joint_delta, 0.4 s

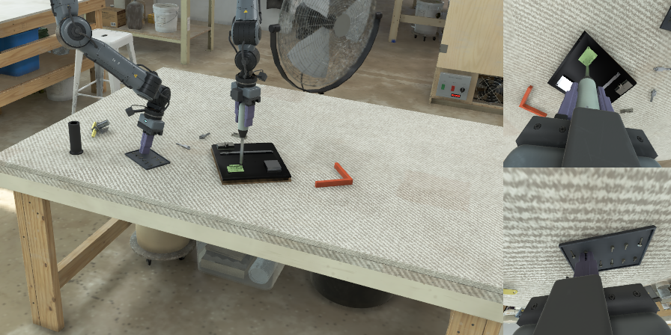R joints 18 4 -77 55 -40 -67 22, 232 -47 779, -1 -29 -96, 100 -3 0, 2. L joints 75 11 -125 57 -50 6 53, 538 145 954, 0 -1 -100, -100 0 0, 35. Torso joints 682. Base. Camera 1841 -1016 1663, -65 61 -45, 66 75 6

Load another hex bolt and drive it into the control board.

R500498498495502502499498 L497498499494502502497465
